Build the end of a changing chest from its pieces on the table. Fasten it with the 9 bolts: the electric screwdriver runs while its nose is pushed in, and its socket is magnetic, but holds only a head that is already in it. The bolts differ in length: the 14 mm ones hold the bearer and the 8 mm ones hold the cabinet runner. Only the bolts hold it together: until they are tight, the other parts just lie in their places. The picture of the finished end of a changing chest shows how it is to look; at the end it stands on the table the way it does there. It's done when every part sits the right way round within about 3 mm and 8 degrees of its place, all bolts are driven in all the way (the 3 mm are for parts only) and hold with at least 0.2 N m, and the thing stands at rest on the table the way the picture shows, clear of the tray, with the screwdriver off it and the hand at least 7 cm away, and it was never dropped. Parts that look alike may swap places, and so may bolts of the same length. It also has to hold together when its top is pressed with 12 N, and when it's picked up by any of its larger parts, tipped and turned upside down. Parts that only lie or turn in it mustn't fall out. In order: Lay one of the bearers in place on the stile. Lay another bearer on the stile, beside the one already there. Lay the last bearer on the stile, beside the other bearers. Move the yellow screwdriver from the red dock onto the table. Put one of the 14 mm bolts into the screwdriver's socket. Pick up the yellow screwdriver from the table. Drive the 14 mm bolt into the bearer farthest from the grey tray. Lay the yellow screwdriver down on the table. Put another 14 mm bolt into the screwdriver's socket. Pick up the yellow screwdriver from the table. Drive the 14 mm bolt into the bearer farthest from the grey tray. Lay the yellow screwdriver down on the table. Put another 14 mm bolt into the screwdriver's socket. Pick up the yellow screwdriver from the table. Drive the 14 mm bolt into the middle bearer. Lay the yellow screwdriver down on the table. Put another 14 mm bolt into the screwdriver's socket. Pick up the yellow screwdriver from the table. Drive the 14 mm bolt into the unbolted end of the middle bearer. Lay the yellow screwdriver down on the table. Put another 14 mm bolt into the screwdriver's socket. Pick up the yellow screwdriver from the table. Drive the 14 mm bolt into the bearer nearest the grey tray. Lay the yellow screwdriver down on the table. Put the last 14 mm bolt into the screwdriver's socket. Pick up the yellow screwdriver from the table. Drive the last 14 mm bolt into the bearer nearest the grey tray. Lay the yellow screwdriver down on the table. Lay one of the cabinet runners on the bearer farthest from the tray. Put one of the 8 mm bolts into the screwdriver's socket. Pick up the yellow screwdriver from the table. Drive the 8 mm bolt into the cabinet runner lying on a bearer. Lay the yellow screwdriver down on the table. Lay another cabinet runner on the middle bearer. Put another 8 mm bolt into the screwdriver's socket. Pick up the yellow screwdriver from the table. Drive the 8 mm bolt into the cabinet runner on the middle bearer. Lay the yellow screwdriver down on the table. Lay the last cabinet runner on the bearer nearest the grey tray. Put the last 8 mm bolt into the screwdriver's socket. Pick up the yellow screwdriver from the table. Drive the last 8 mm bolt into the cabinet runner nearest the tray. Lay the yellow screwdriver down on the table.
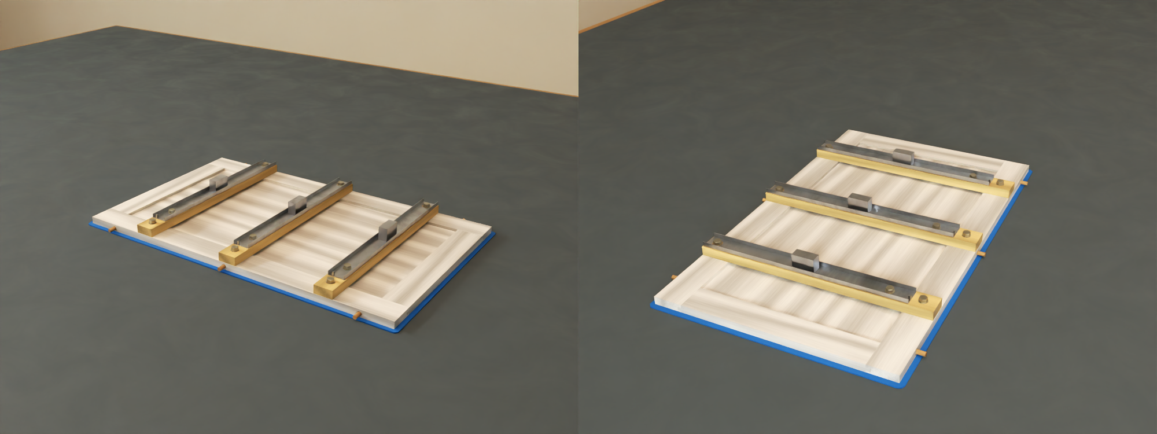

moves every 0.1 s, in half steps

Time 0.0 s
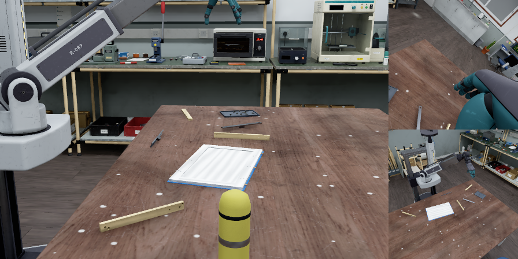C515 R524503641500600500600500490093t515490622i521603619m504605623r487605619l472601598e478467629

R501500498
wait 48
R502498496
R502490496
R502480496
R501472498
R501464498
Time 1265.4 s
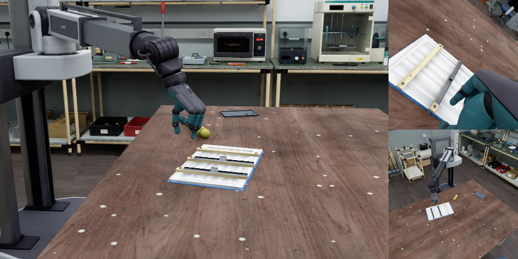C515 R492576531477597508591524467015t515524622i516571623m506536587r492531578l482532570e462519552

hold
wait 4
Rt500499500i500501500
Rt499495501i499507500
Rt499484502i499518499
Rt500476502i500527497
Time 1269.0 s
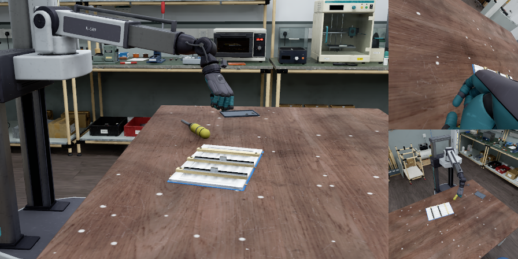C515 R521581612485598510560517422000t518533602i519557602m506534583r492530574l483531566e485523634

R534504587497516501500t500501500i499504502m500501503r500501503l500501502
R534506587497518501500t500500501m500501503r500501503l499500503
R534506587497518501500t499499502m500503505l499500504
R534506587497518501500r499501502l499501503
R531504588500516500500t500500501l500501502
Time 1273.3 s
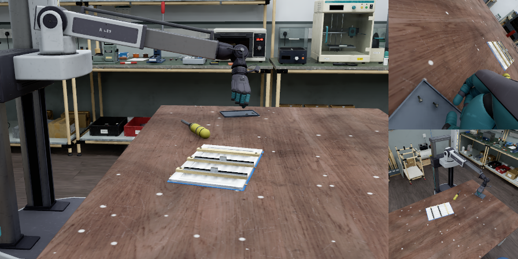C515 R548592679488599511511512401000t518534604i518562604m506536587r491532578l482532570e521534698

R529526501500518500500
R524526501501516498500
R516524499501510498500
R507520499500504500500
R503514499
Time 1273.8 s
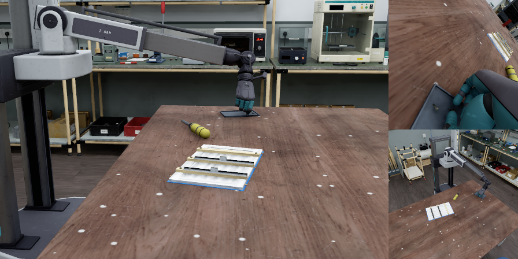C515 R552598679489599512502512401000t518534604i518562604m506536587r491532578l482532570e529540699

R501508498
R499504497
hold
Ri500500501
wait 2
Ri500501502
hold
R500504500i499502502
hold
Rt500501500i500500501
Rt500502499i500499499r500499499
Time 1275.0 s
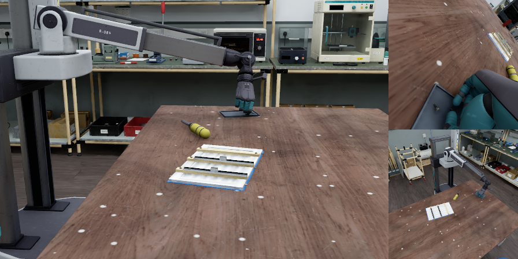C515 R552599679490599512502512401000t518534604i519561604m506537587r491532578l482532570e529541699

Rt500504498i500496498m500499497r501499497l501500498
Rt501506497i501494497m500498496r501499496l502499496
Rt501506498m500498496r500499496
Rt501505498i501496498m500498496r500499496l502499496
R501502498t500503500i500498500m500498496r500499496l501499496
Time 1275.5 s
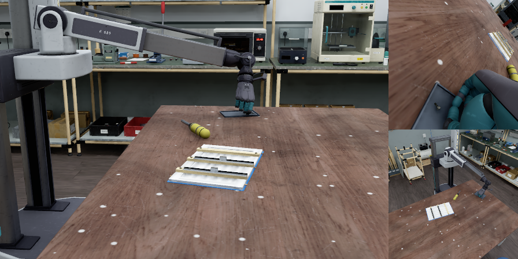C515 R552600679489599512502512401000t518541601i520555601m507534582r492530574l483531566e529541699

Rt500503500i501497500m500499496r500499496l501499496
R501504498t500503499i501497499m500499496r500499496l501499496
Rt500503498i501497498m500499496r500499496l501500497
R501504498t500505498i500496498m500499496r500499496
Rm500499496r500499496l500500498
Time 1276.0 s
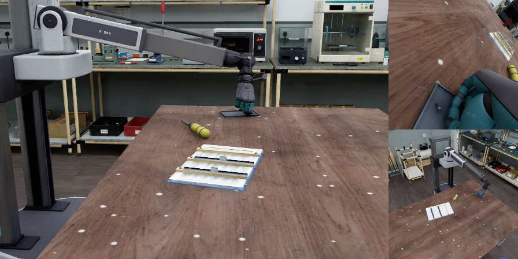C515 R552600679490599512502512401000t518542602i520553601m507532576r492529569l484530560e529541699

Rm500499496r500499496l500500498
Rm500500496r500500496
R498506499l500501499
Rm500501498r500500497
R500504500m500500498r500500497
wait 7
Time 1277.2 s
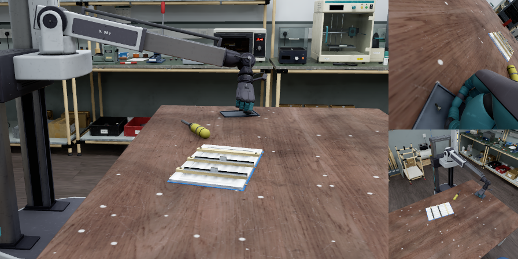C515 R552600679490599512502512401000t518542602i520553601m507532570r492528564l483531557e529541699

Ri501497499
R501498498t501504498
R499490497i500498499
R501484498t500503498
R500480500
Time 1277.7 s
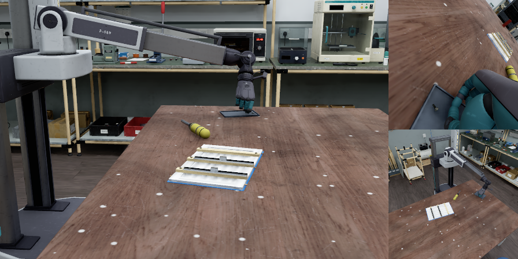C515 R552598679489599512502512401000t518543603i520554602m507532570r492528564l483531557e529540699

R500480500m500500501
R501482498r500501499
R501488498
Rm500501501l500500502
hold
Rm500500501
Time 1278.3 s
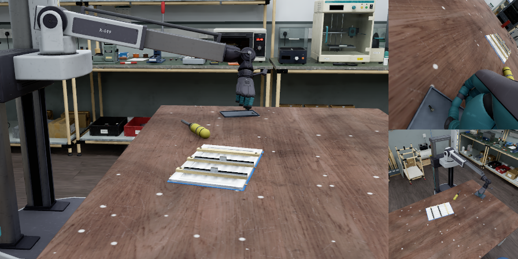C515 R552595679489599512502512401000t518543603i520554602m507533571r492529565l483531557e529537699

Ri500498499m500500501
hold
Rm500500501
hold
R501494498
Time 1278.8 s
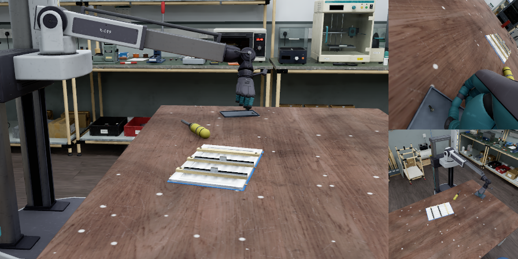C515 R552595679489599512502512401000t518543603i520554602m507532572r492529565l483531558e529537699

R501488498
R497480496
R496474495500498500500
R491478491503492499500
R484486487504486497500
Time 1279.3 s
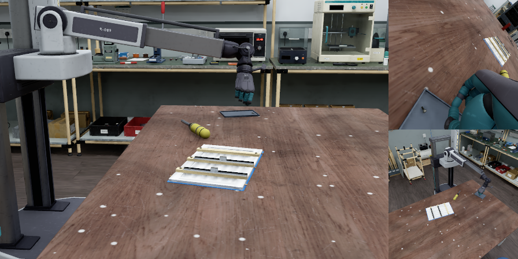C515 R551590678489599513505513401000t518543603i520554602m507532572r492529565l483531558e527532698

R479494485504482497500
R477496484504480497500
R478500482504480497500
R478500482505482498500
R478500482505482498500
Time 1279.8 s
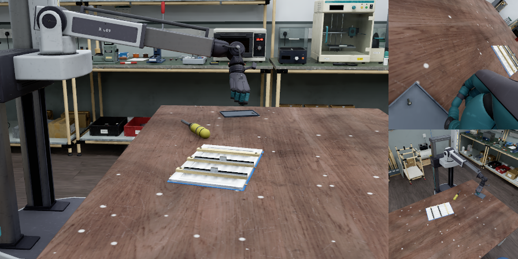C515 R545589674489598514522516404000t518543603i520554602m507532572r492529565l483531558e517531692

R476500481504480497500
R476500481504480497500
R478500482505480498500
R478500482505480498500
R478500482505480498500
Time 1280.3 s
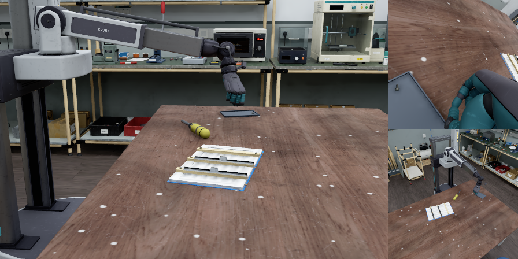C515 R539589670488598516539519410000t518543603i520554602m507532572r492529565l483531558e506530685

R476500481505480498500
R476500481505480498500
R476500481505480498500
R476500481504480500500
R477500479504480500500
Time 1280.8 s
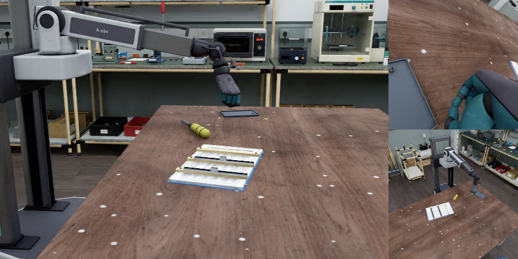C515 R532589665486597518557523421000t518543603i520554602m507532572r492529565l483531558e497529677

R476500481506480501500
R476502481507478499500
R476502481507478499500
R476500481504478500500
R475500478504478500500
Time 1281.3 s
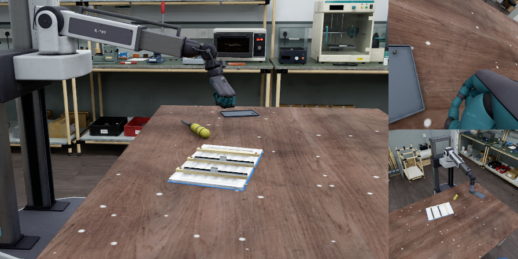C515 R526589660483596520571526434000t518543603i520554602m507532572r492529565l483531558e488529669

R474500480506478501500
R475500478506478501500
R475498478506476501500
R473500477505476503500
R472500479505476503500
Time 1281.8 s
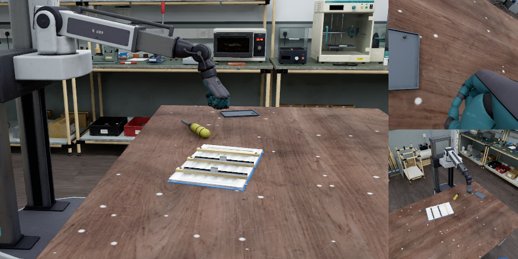C515 R519589655477595520583530453000t518543603i520554602m507532572r492529565l483531558e481528660

R474500480507476504500
R475500478507476504500
R473502477505476503500t501503498
R471502478505476503500
R471500478507474504500
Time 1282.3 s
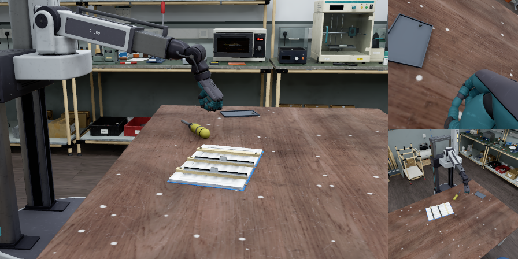C515 R511589649470594519590534474000t518543603i520554602m507532572r492529565l483531558e476528651

R470500476506472505500
R470500476506472505500
R470500476506472505500
R468500475506470505500
R465500476505470507500
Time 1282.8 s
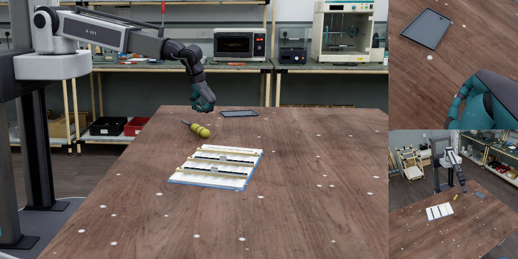C515 R501589642461591515592539503000t519543603i520554602m507532572r492529565l483531558e473528641

R465500476505468507500
R464502475505466507500
R462502474505466507500
R464502473504468509500
R469504477503470508500
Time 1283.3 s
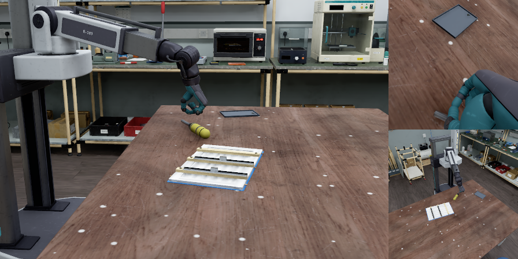C515 R491589635452588505584544532000t519543603i520554602m507532572r492529565l483531558e470529632

R478506482502478505500
R488508489502488505500
R496506495501494503500
hold
hold
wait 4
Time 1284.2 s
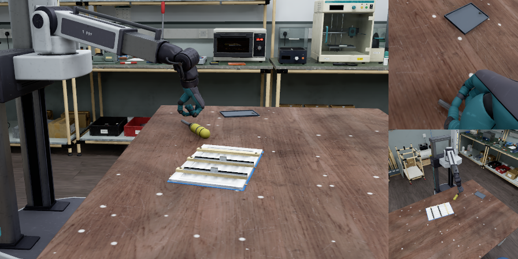C515 R488590633450587502580545540000t519543603i520554602m507532572r492529565l483531558e470530629

hold
R499502502499500502500
R497502505497500505500
R496504512495500511500
R494504520493500514500
R493506523491500518500
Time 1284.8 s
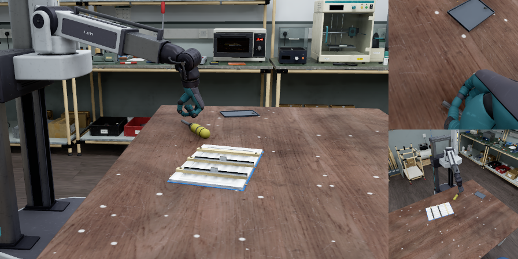C515 R487591636445583499577552538000t519543603i520554602m507532572r492529565l483531558e473530633

R491506522493500519500
R494508521494500517500
R494510521495500515500
R494512517494500512500
R495516511
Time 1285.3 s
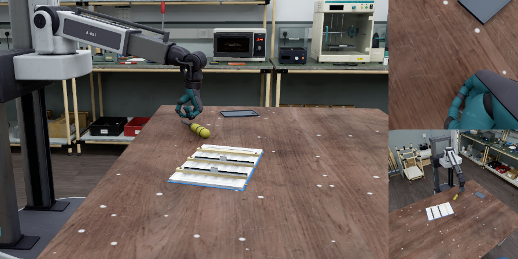C515 R484593641434575494569564534000t519543603i520554602m507532572r492529565l483531558e477533640

R498516508
R502516501
R502512496
R503506495
hold
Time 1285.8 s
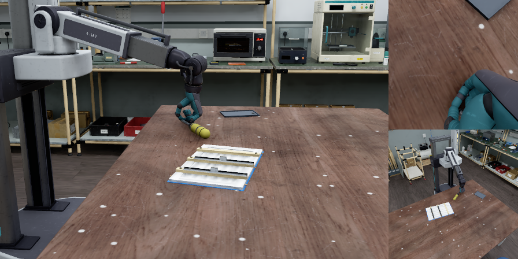C515 R484596642433573493568565534000t519543603i520554602m507532572r492529565l483531558e477536641

hold
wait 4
R501500498t500504497i501497498
R501500498502498501500t500505497i501496498m500500499
R502500496l501500500
Rm500500498
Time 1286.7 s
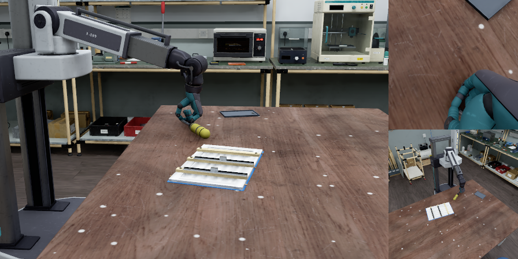C515 R484596641432573493567565535000t518543603i520553602m507532572r492529565l483531558e478536640

R504500497
R504498497r499500498
R502498496
hold
R502498496501500498500i500495497
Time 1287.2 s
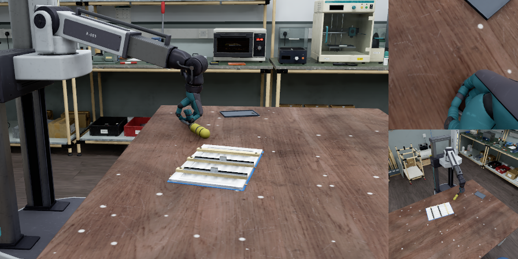C515 R484596641432573493567565535000t519543603i520553602m507532570r492529564l483531557e478536640

R501498498505500491500t500506496
R499500497508500484500t500505496i501496498
R499502497509500482500t500504497i500498499m500500502r500501500l501500502
R501502498509500482500m500500504r500500501l501500503
R503500499508502479500m500501505r500500502l501500504
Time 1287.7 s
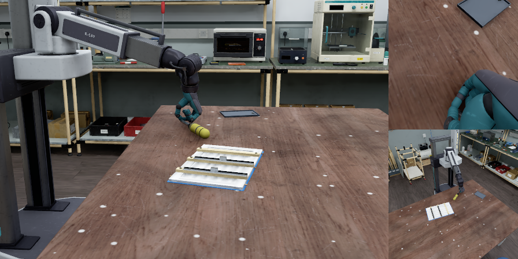C515 R484596641442582498575554538000t519542603i520553602m507532572r492529565l483531558e472535637

R501500498508502479500m500501504r500500502
R499498497510500480500m500501503l500501503
R498498499510500480500r499500501
R498500499507500481500
R497502496507500481500l501500502
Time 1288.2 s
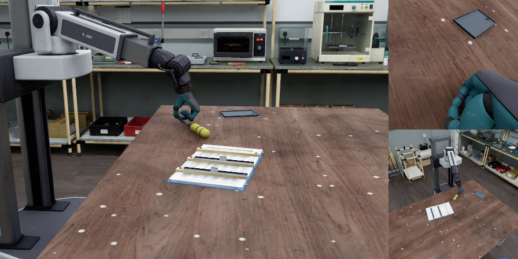C515 R485596641458591505583536542000t519542603i520553602m507533576r492529569l483531561e462535634

R499502497510500480500
R501502498510500480500
R503502499509500482500r500500499
R503500499509500482500
R499498497508500479500
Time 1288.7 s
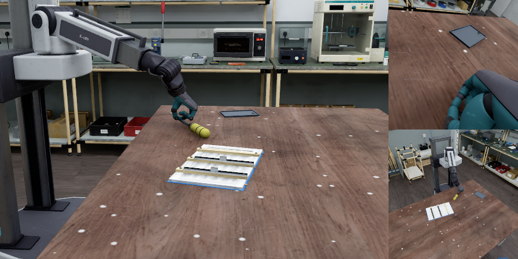C515 R485597641475596513588517544000t519542603i520553602m507533576r492529569l483531562e455537631

R496500498508500479500
R498502499509500482500
R499502497509500482500i500499500
R501504498510500480500
R501504498510502480500
